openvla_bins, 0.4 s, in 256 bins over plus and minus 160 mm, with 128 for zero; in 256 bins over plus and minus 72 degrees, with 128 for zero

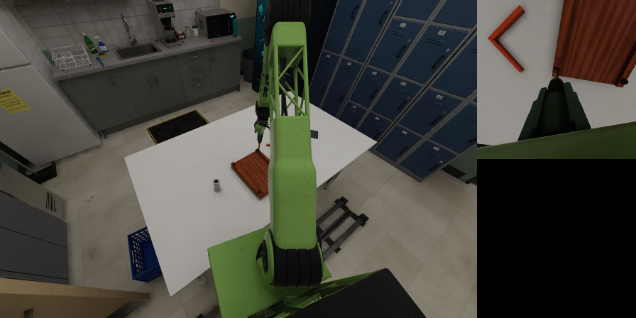R 146 -135 1160, 0 65 76, -49 67 -56, 27. Base. Head -19 50. Camera 964, 0 -64 -77

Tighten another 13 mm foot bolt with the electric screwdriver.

128 129 128 128 128 128 0 128 128 128 128 128
